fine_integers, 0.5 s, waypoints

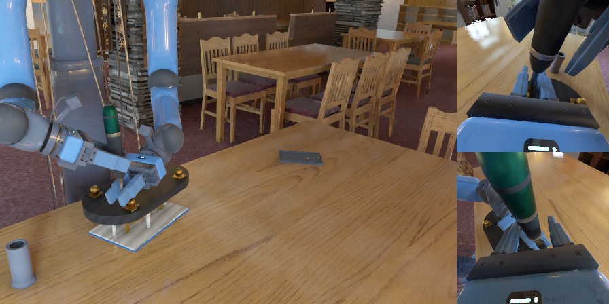R 512 -111 216, 16 87 -46, 99 -14 7, 60. L 526 -126 138, 48 -83 -29, -87 -48 -8, 22. Base. Camera 1291 -403 573, -74 55 -38, 58 81 3
51194,-11149,21648,-16705,-15106,-10859,5952,52616,-12649,13762,18241,-11459,14251,2180,0,0,0

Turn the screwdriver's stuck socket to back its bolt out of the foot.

51248,-11434,21678,-16394,-14732,-11087,5952,51597,-13063,13709,13338,-15757,10414,2180,4,-2,-2
